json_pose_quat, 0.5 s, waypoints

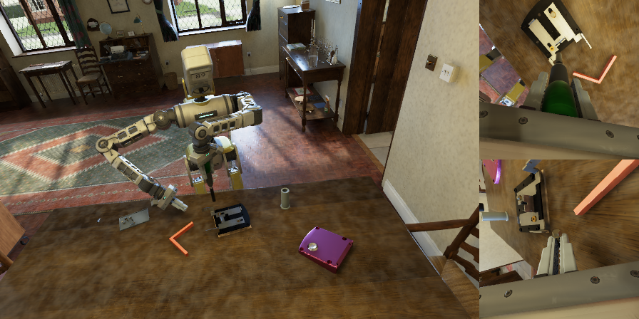R 379 -223 83, 37 66 -65, 11 -72 -68, 5. L 458 -79 304, 0 1 -100, 57 -82 -1, 35. Base. Camera 1386 -146 987, -80 18 -57, 29 95 -11
{"right": {"position": [0.379, -0.223, 0.083], "rotation": [0.370, -0.908, 0.020, -0.197], "gripper": 0.005}, "left": {"position": [0.458, -0.079, 0.304], "rotation": [0.004, -0.954, -0.299, -0.003], "gripper": 0.035}, "base": [0.000, 0.000, 0.000]}

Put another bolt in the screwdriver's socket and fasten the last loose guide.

{"right": {"position": [0.416, -0.160, 0.096], "rotation": [0.379, -0.826, -0.199, -0.366], "gripper": 0.000}, "left": {"position": [0.457, -0.080, 0.306], "rotation": [0.006, -0.954, -0.299, -0.004], "gripper": 0.000}}
